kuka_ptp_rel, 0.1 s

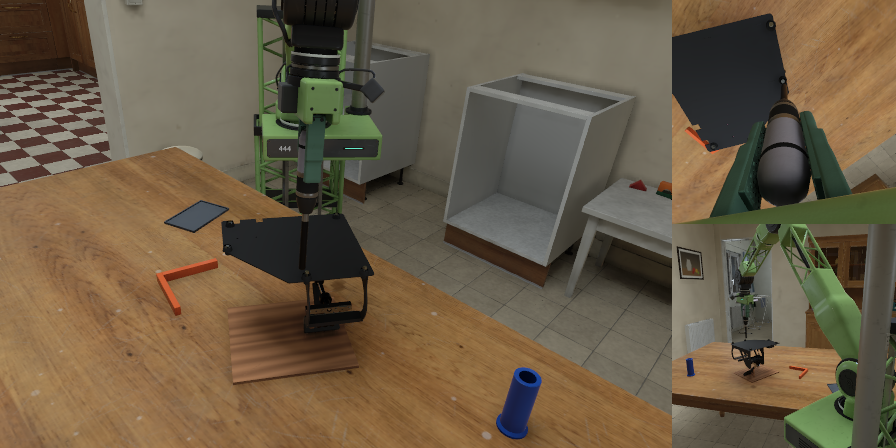R joints 4 34 89 -3 49 80, 923 -73 358, 12 -4 -99, 99 13 11, 32. Torso joints 651. Base. Camera 1568 -140 643, -86 15 -48, 14 99 5

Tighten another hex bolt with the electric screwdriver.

PTP_REL {A1 -0.17, A2 -0.05, A3 0.19, A4 -0.04, A5 -0.13, A6 0.20}
GRIP(0.0)
